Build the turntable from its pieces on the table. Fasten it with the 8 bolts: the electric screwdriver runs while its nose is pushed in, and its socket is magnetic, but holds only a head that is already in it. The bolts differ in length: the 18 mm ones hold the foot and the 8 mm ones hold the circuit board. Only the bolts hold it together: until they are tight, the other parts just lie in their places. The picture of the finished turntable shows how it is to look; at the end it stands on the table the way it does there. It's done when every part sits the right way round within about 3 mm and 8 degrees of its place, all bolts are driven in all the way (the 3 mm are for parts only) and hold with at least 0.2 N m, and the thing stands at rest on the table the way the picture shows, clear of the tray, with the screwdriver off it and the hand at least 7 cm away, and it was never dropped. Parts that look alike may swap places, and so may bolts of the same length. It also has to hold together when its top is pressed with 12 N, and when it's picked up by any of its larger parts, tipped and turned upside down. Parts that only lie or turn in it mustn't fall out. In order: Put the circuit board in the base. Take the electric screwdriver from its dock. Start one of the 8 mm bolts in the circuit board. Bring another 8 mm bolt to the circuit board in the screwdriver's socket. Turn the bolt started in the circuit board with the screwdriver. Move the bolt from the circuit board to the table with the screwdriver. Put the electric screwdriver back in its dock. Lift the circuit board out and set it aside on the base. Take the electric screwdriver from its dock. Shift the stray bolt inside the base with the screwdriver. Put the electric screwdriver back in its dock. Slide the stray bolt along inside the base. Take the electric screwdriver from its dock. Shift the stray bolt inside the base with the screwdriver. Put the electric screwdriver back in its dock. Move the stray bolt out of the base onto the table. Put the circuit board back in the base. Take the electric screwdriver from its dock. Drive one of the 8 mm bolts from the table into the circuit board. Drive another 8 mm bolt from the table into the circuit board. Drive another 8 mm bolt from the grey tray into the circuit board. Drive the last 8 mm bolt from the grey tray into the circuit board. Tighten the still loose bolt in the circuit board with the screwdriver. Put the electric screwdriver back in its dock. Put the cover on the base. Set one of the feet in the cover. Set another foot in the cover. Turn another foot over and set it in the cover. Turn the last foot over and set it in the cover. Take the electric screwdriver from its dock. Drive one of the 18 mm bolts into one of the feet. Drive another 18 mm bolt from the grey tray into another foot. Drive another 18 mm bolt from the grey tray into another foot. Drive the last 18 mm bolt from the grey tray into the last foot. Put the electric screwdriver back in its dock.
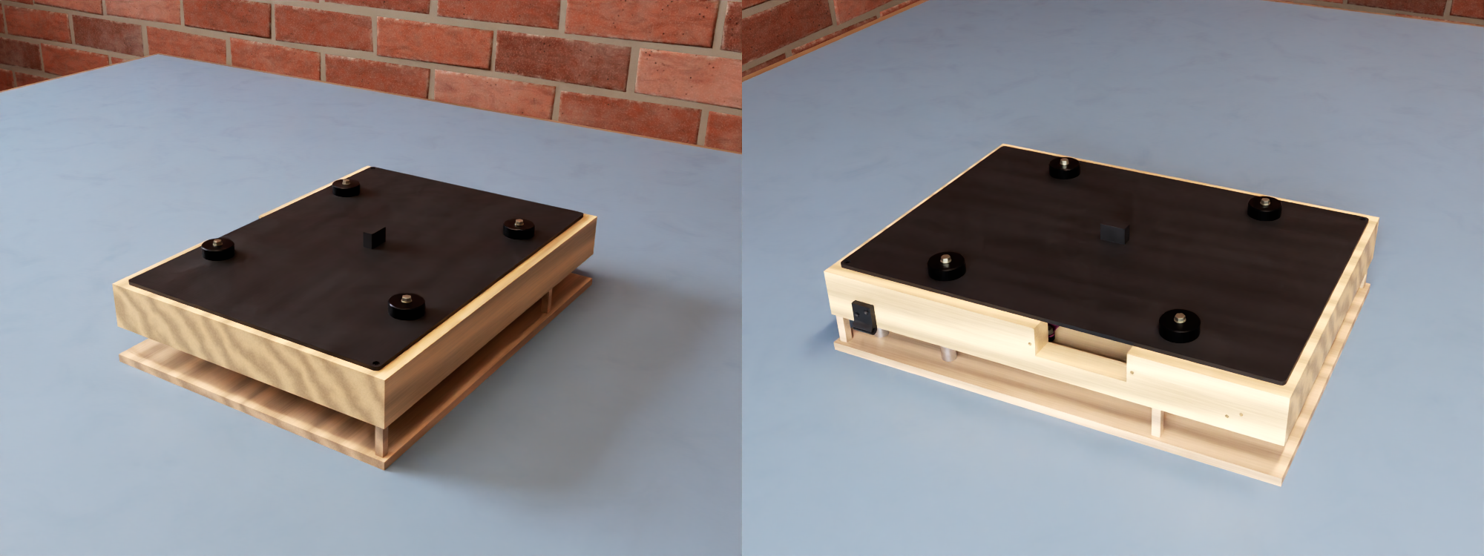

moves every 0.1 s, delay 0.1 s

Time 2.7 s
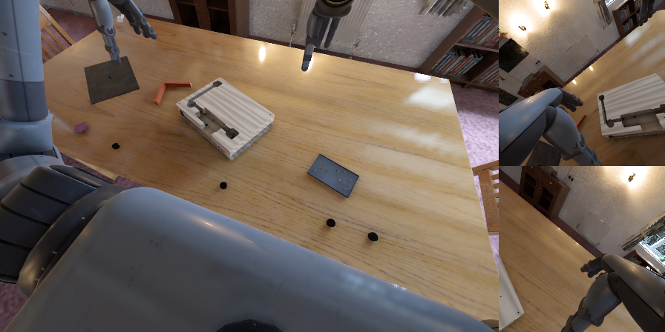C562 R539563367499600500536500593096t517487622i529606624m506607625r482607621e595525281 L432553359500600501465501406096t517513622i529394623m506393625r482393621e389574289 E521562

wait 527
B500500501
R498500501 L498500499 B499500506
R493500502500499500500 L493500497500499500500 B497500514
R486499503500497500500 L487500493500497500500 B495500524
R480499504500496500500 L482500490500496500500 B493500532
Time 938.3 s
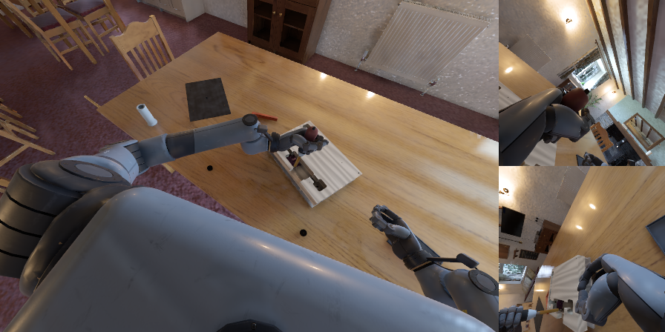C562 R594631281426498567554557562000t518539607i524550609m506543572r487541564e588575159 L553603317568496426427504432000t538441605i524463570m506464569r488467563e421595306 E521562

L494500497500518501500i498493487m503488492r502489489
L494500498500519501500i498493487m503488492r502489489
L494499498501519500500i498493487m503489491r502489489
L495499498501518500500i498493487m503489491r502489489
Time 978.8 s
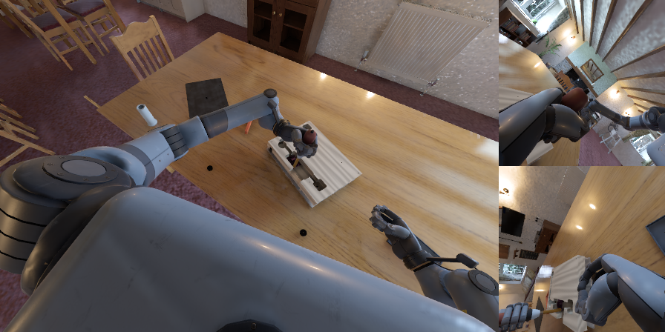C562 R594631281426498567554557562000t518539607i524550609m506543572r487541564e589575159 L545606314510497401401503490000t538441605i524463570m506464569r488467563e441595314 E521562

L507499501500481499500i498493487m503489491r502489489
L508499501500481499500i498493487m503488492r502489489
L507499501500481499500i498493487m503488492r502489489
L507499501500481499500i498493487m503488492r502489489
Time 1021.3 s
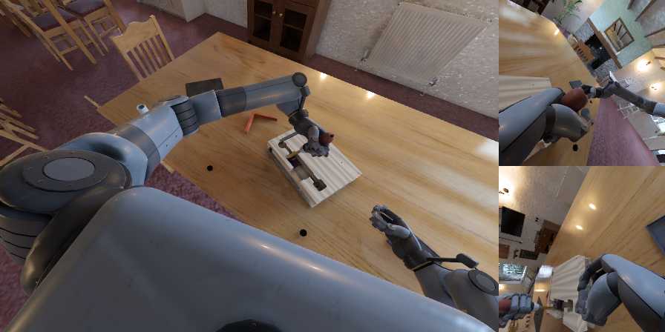C562 R594631281426498567554557562000t518539607i524550609m506543572r487541564e588575159 L551609314487515402406466508000t538441605i524463570m506464569r488467563e454579326 E521562

Li498493487m503488491r502489489
Li498493487m503488492r502489489
Li498493487m503488492r502489489
Li498493486m503489491r502489489
Li498493486m503489491r502489489
Li498493487m503489491r502489489
Li498492487m503489491r502489489
Li498492487m503489491r502489489
Li498493487m503489491r502489489
Li498493487m503488491r502489489
Li498493487m503488491r502489489
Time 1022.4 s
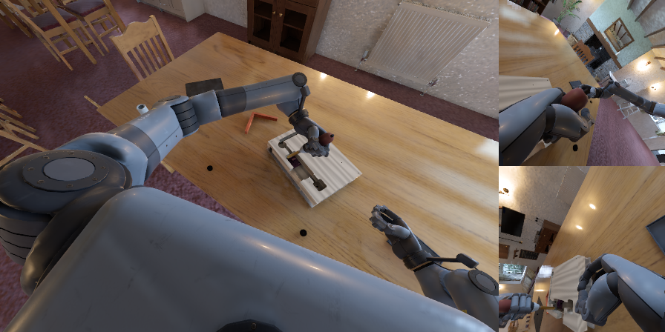C562 R594631281426498567554557562000t518539607i524550609m506543572r487541564e588575159 L551609314487515402406466508000t538441605i524463570m506464569r488467563e454579326 E521562

Li498493487m503488491r502489489
Li498493487m503489491r502489489
Li498493487m503489491r502489489
Li498493487m503489491r502489489
Li498493487m503488491r502489489
Li498492487m503488491r502489489
Li498493487m503488492r502489489
Li498493487m503488491r502489489
Li498493486m503489491r502489489
Li498493486m503489491r502489489
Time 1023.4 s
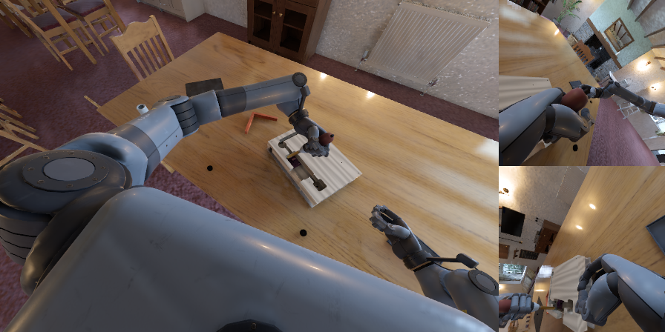C562 R594631281426498567554557562000t518539607i524550609m506543572r487541564e588575159 L551609314487515402406466508000t538441605i524463570m506464569r488467563e454579326 E521562

Li498492487m503489491r502489489
Li498492487m503488491r502489489
Li498493487m503488491r502489489
Li498493487m503489491r502489489
Li498493487m503489491r502489489
Li498493487m503489491r502489489
Li498492487m503488491r502489489
Li498492487m503488491r502489489
Li498493487m503488491r502489489
Li498493487m503489491r502489489
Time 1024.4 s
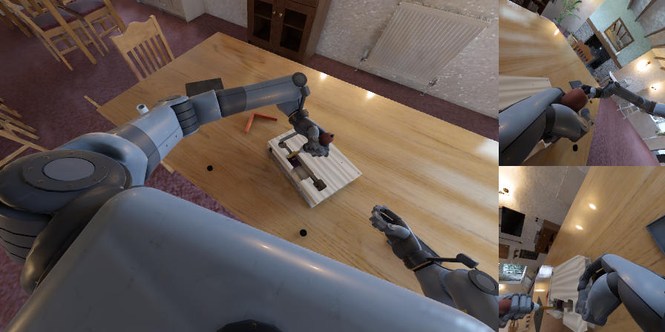C562 R594631281426498567554557562000t518539607i524550609m506543572r487541564e588575159 L551609314487515402406466508000t538441605i524463570m506464569r488467563e454579326 E521562

Li498493487m503489491r502489489
Li498493486m503488491r502489489
Li498493486m503488491r502489489
Li498492487m503488492r502489489
Li498492487m503488491r502489489
Li498493487m503489491r502489489
Li498493487m503489491r502489489
Li498493487m503489491r502489489
Li498493487m503489491r502489489
Li498493487m503488491r502489489
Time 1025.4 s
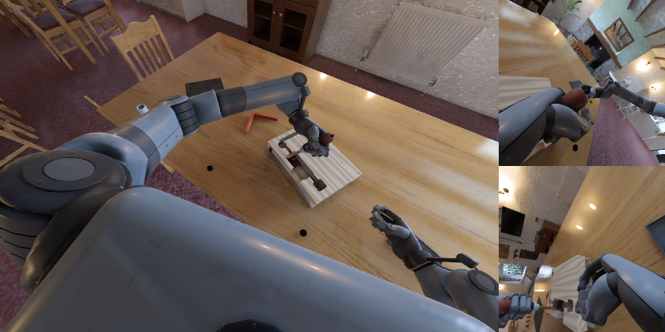C562 R594631281426498567554557562000t518539607i524550609m506543572r487541564e588575159 L551609314487515402406466508000t538441605i524463570m506464569r488467563e454579326 E521562

Li498493487m503488491r502489489
Li498493487m503488491r502489489
Li498493487m503489491r502489489
Li498493486m503489491r502489489
Li498493486m503489491r502489489
Li498492487m503488491r502489489
Li498492487m503488491r502489489
Li498492487m503488492r502489489
Li498493487m503489491r502489489
Li498493487m503489491r502489489
Li498493487m503489491r502489489
Li498492487m503488491r502489489
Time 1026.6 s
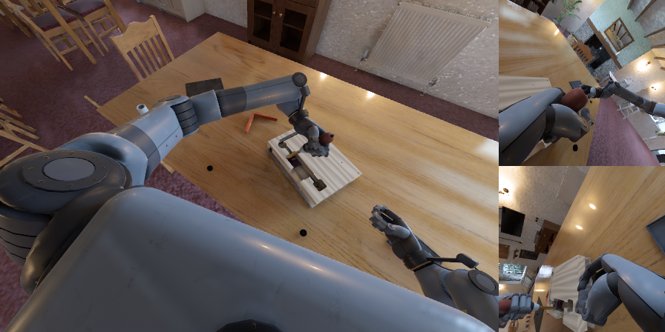C562 R594631281426498567554557562000t518539607i524550609m506543572r487541564e588575159 L551609314487515402406466508000t538441605i524463570m506464569r488467563e454579326 E521562

Li498492487m503488491r502489489
Li498493487m503489491r502489489
Li498493487m503489491r502489489
Li498493487m503489491r502489489
Li498493487m503488491r502489489
Li498492487m503488491r502489489
Li498493487m503488491r502489489
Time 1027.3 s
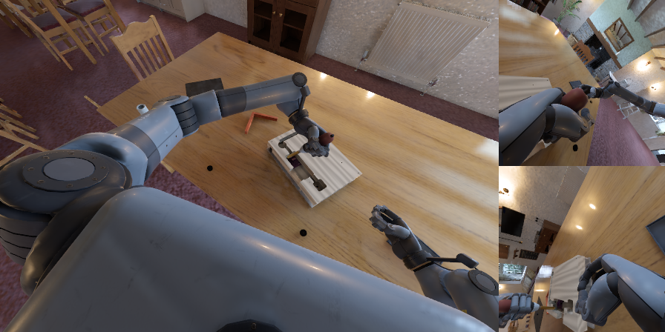C562 R594631281426498567554557562000t518539607i524550609m506543572r487541564e588575159 L551609314487515402406466508000t538441605i524463570m506464569r488467563e454579326 E521562

Li498493487m503489491r502489489
Li498493486m503489491r502489489
Li498493486m503489491r502489489
Li498492487m503488491r502489489
Li498492487m503488492r502489489
Li498492487m503488492r502489489
Li498493487m503489491r502489489
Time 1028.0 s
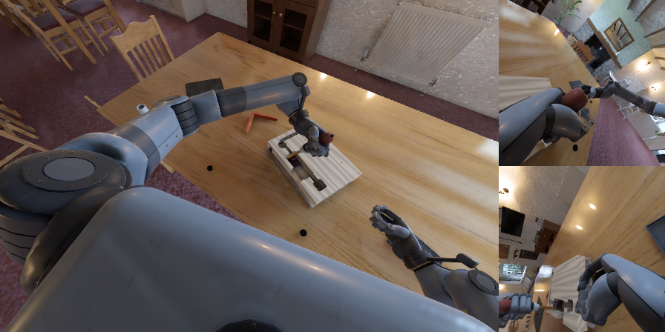C562 R594631281426498567554557562000t518539607i524550609m506543572r487541564e588575159 L551609314487515402406466508000t538441605i524463570m506464569r488467563e454579326 E521562

Li498493486m503489491r502489489
Li498493486m503489491r502489489
Li498492487m503489491r502489489
Li498492487m503489491r502489489
Li498493487m503489491r502489489
Li498493487m503489491r502489489
Li498493487m503489491r502489489
Li498493487m503488491r502489489
